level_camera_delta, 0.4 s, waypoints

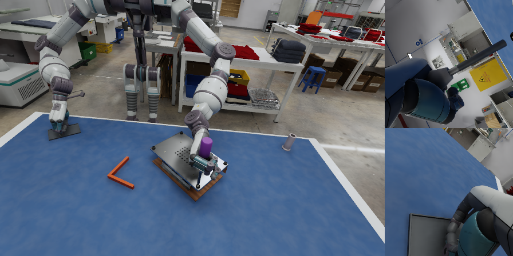R -644 694 805, -8 99 -6, 6 -6 -100, 0, tips 24 50 133, 28 66 135, 9 54 83. L 141 458 392, 72 3 -69, 69 8 72, 0, tips 48 -74 129, 29 -47 85, 7 -47 84. Base. Camera 1461, 6 60 80, 100 -10 0

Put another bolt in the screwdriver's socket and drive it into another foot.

R504485503505470500500t500502499i501497498m500501499 L500498501501501500500t498496498i501490485m500489490 B500500500
